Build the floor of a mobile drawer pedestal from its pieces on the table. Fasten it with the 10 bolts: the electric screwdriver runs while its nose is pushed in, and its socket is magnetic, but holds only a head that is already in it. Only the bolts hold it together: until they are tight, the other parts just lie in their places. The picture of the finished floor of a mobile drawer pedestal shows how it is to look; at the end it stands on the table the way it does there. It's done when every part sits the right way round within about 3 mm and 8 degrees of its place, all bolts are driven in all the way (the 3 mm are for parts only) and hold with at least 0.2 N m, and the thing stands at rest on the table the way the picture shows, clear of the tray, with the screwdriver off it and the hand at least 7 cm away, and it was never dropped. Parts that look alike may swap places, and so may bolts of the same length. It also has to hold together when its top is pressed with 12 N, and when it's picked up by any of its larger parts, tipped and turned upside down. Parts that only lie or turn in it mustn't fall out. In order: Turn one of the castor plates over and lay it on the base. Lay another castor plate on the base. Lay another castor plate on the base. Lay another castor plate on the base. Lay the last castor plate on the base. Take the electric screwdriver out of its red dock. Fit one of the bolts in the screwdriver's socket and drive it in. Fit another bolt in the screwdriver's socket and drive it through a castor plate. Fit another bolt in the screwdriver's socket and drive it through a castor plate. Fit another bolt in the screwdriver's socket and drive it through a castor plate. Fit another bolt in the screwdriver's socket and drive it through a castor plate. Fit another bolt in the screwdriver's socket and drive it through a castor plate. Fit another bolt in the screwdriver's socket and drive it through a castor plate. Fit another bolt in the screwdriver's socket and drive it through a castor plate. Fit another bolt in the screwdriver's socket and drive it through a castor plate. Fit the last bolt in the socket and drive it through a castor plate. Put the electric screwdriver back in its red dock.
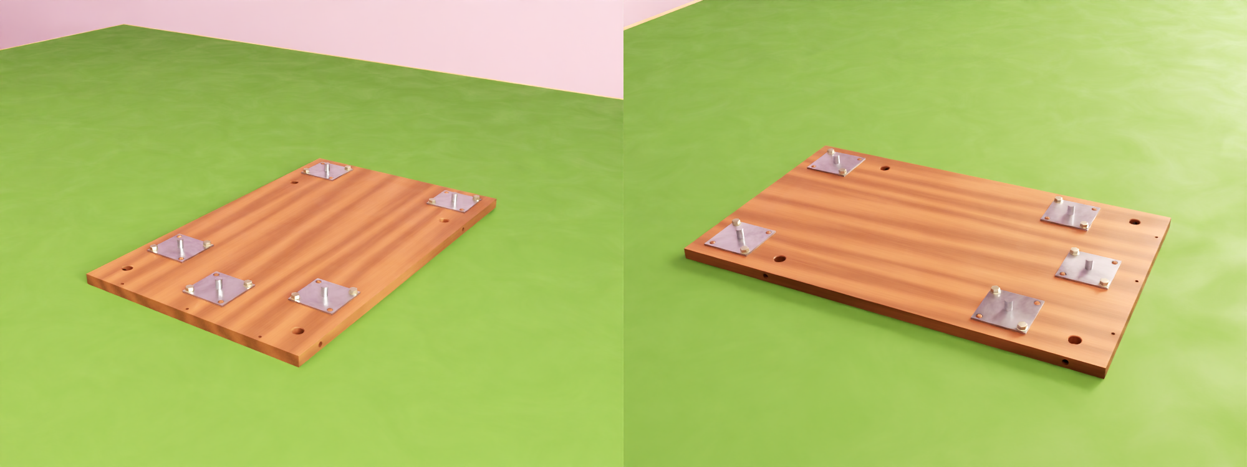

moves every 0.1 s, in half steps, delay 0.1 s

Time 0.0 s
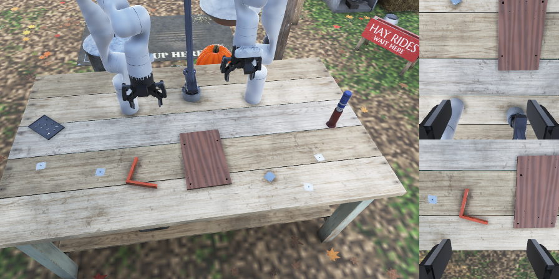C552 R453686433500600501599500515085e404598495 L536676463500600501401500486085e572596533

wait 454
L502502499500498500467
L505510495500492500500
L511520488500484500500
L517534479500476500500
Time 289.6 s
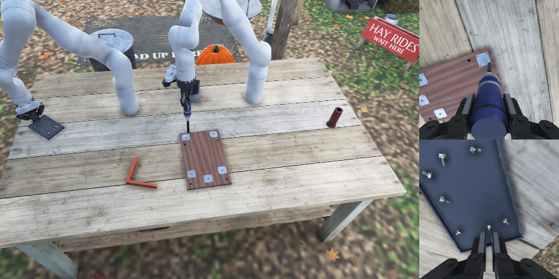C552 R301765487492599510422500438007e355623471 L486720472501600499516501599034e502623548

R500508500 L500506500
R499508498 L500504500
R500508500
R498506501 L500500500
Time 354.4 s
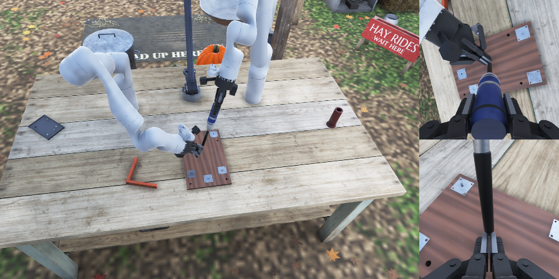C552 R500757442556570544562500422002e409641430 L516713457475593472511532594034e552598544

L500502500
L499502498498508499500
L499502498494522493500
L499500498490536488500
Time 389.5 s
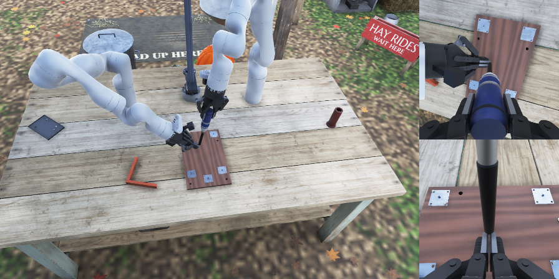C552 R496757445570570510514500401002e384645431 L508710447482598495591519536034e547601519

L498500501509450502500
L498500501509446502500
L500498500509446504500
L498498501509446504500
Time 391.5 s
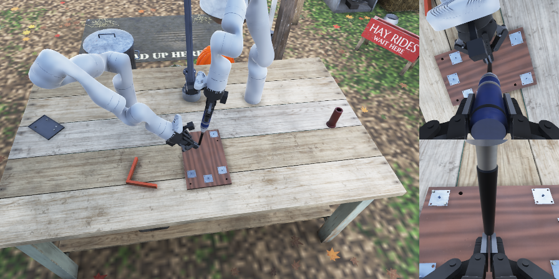C552 R496757445570570510514500401002e384645431 L508711447484599495514507599034e540603521

hold
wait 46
R500500500500500500514
hold
R496496499500500500504 L501494502
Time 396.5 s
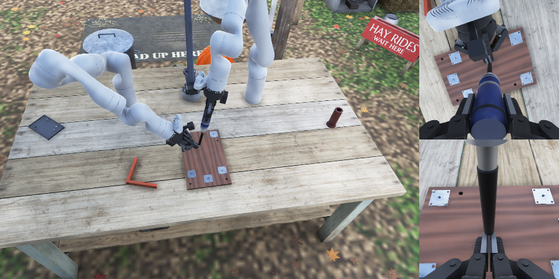C552 R496757445570570510514500401002e384645431 L508711447484599495514507599034e540603521

R487488499 L502484501
R474480497 L503474495
R461474495500502500500 L500470485
R444474493502502501500e459460545 L495476474
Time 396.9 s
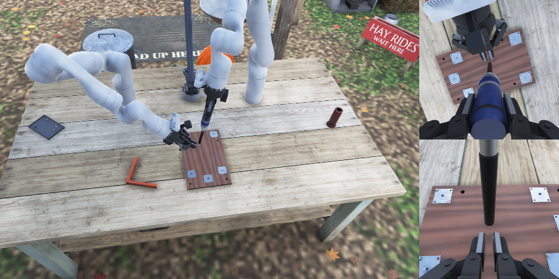C552 R492754444570570510514499401010e381642434 L508708447484599496515507599034e541602522

R424480495503504503500 L487488462499500498500
R406488492505506505500 L483500457501500496500
R400496493507506509500 L479504456501500496500
R398500494507506510500 L480508458501500496500
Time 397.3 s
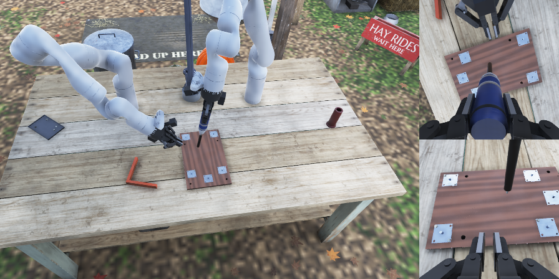C552 R475750443569572509510502401010e370634445 L505706439486599496515506599034e536605517

R399500496507508510500 L478512460500500494500
R398500492510510512500 L478510459500500494500
R398500494510512512500 L476510459500500494500
R395502490510514514500 L476512459500500494500
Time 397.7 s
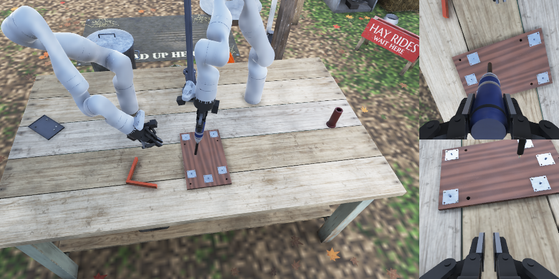C552 R453750442564577509503508400010e363626459 L500708430491600497515504599034e528611508

R398502492511514516500e510462549 L476514461500500494500
R399500489509516518500 L478514460500500494500
R400500493509516518500 L476514461501500496500
R399500496511518518500 L476516459501500496500
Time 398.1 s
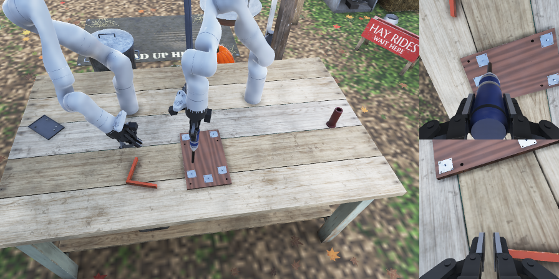C552 R431750440556583507490515402010e363618470 L495711422496600498515503599034e520619500

R398498498509518518500 L478516459501500496500
R397498503509518518500 L479518464501500496500
R398500506509520518500 L483524470501500496500
R399500510507522519500 L486526479
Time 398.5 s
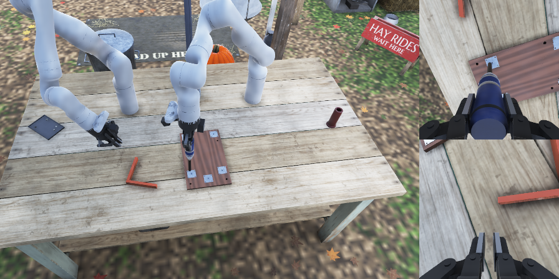C552 R409749441546589506475519405010e365613479 L490716414500600499515501599034e515628490

R398500513508522521500 L493522490499500498500
R399500517507522519500 L497512497e488508501
R398500523507522519500 L498506501
R398502529506520519500
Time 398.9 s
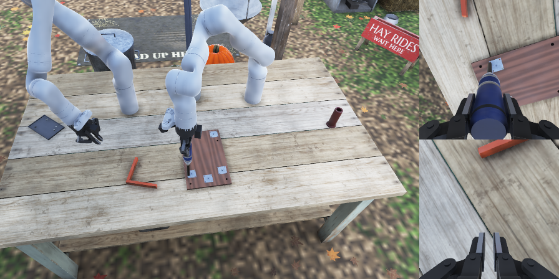C552 R390749444536593504459520411010e368609485 L489720412501600499516501599034e512632487

R401500531506520519500
R404502534505522517500
R405502538503522518500
R408504543502520516500
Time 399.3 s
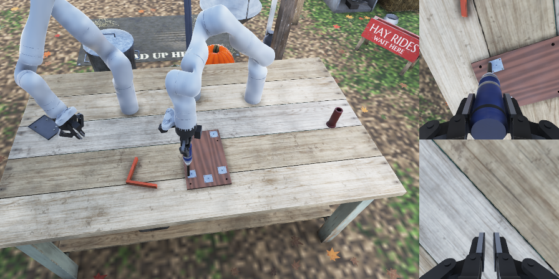C552 R366749452524597502441516421010e369607490 L489720412501600499516501599034e512633487

R411506546502518516500
R414510548502518514500
R414510549500518515500
R415512551500516515500
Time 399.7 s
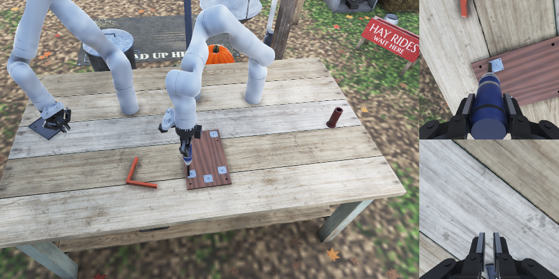C552 R347751462514599501429510430010e368607494 L489720412501600499516501599034e512632487

R421514552501514512500
R426518548501514510500
R434522540499512511500
R451528531498510509500
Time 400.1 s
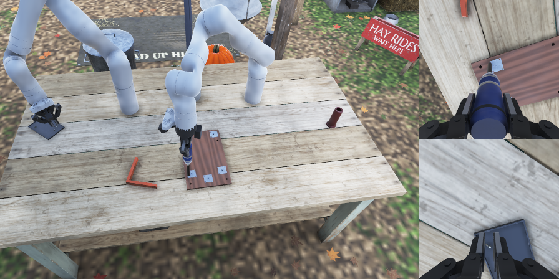C552 R332753471506600500422505437010e363608498 L489720412501600499516501599034e512632487

R469534521500508506500
R482534511500506506500
R494528502501504504500
R499518498501502502500
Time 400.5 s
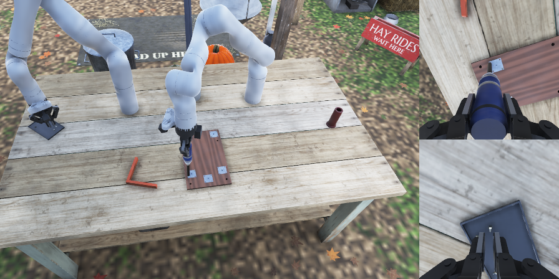C552 R324761477501600499418500443010e357611497 L489720412501600499516501599034e512632487

hold
hold
R500498500
hold
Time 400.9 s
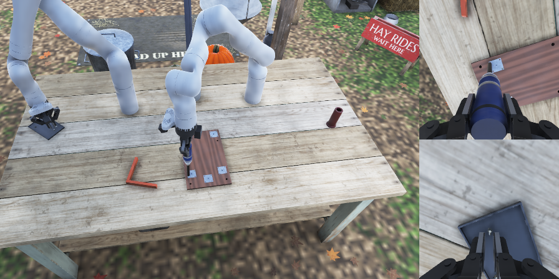C552 R324763476501600499418500443010e355613496 L489720412501600499516501599034e512632487

hold
hold
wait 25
R500502500
R500508500500502500500
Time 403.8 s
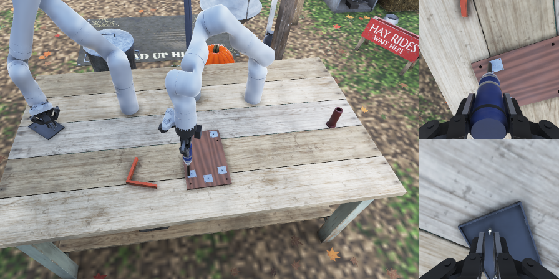C552 R324762476501600499418500443010e356613496 L489720412501600499516501599034e512632487

R500512500
R500514500
R498514501
R499514502
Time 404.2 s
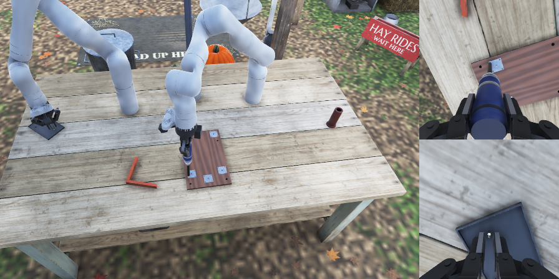C552 R324765476501600499417500444010e354614495 L489720412501600499516501599034e512632487

R498510501
R500510500500502500500
R502510499
R502508499
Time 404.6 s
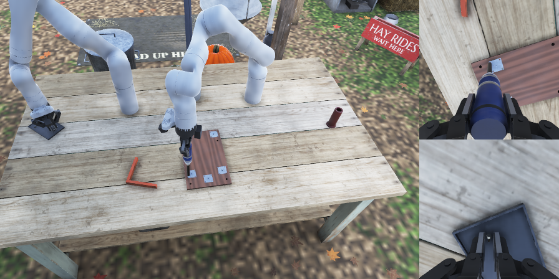C552 R324767476501600499417500444010e352615494 L489720412501600499516501599034e512632487

R500506500
hold
R500504500
hold
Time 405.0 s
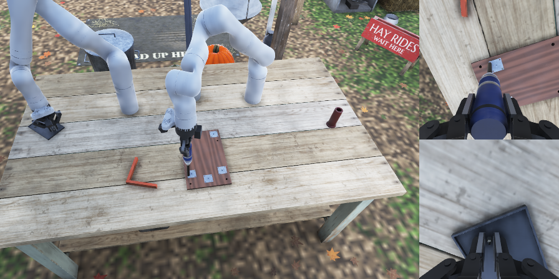C552 R324769476501600499417500444010e351616493 L489720412501600499516501599034e512632487

R500502500
R498500501500500500497
hold
hold
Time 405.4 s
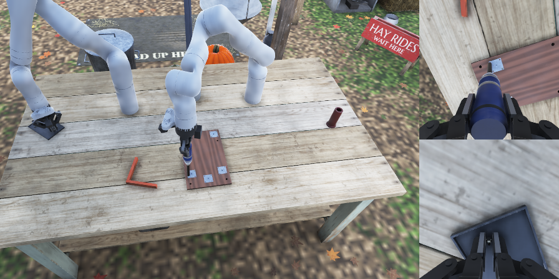C552 R324769476501600499417500444006e350616493 L489720412501600499516501599034e512632487

hold
hold
R500500500500500500497
hold
hold
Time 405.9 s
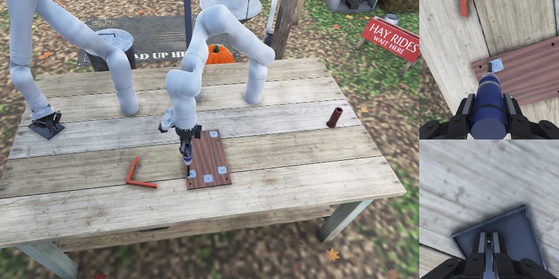C552 R324769476501600499417500444006e350616493 L489720412501600499516501599034e512632487

hold
hold
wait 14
R495496497
R492494494
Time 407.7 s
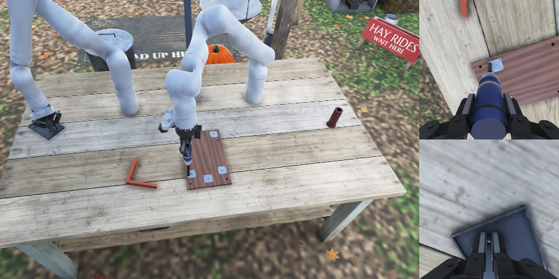C552 R324769476501600499417500444006e350616493 L489720412501600499516501599034e512632487

R490500493
R492506494500500500504
R497506497
R499500498
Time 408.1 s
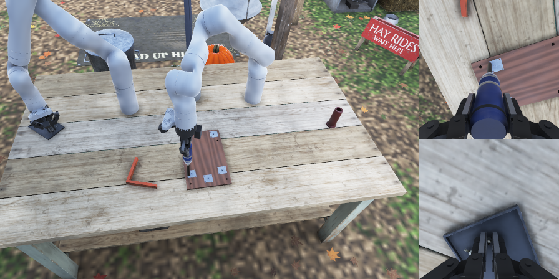C552 R322769475501600499417500445006e350617493 L489720412501600499516501599034e512632487

R500492500
R501484502501500502500
R498480507508500506500
R496482509513500509500
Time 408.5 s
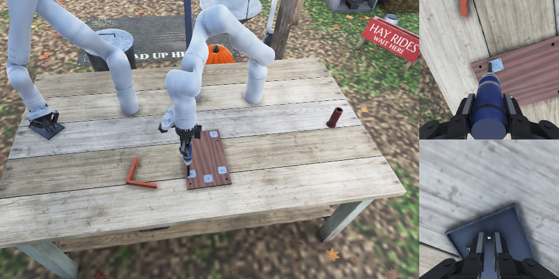C552 R322767476500600500417500445010e351616493 L489720412501600499516501599034e512632487

R493490510515500510500
R495496510515500510503
R497500505
R498500501503500503497
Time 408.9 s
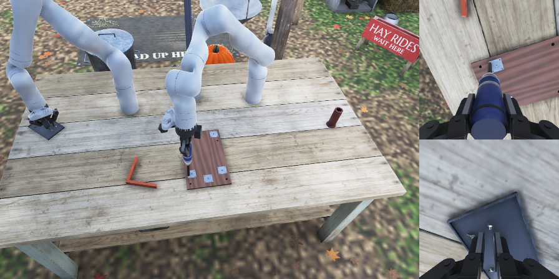C552 R321765477493599510417500444014e358615485 L489720412501600499516501599034e512632487

hold
hold
hold
hold
